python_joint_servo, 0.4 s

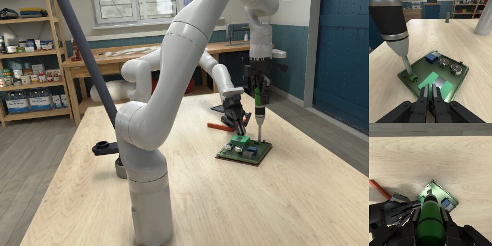R joints 34 41 -15 69 10 71 -49, 483 50 959, 1 1 -100, 0 -100 -1, 37. L joints -49 84 -68 119 40 21 65, 431 115 817, 0 -84 -54, -100 0 0, 6. Camera 71 -945 1265, 12 93 -34, 99 -16 -7
right.servo_j([0.598, 0.707, -0.255, 1.210, 0.172, 1.231, -0.851])
right.gripper.move(0.037)
left.servo_j([-0.847, 1.458, -1.184, 2.071, 0.691, 0.358, 1.134])
left.gripper.move(0.006)

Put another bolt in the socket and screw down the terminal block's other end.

right.servo_j([0.600, 0.703, -0.254, 1.175, 0.170, 1.272, -0.847])
right.gripper.move(0.028)
left.servo_j([-0.845, 1.453, -1.178, 2.072, 0.692, 0.356, 1.131])
left.gripper.move(0.009)
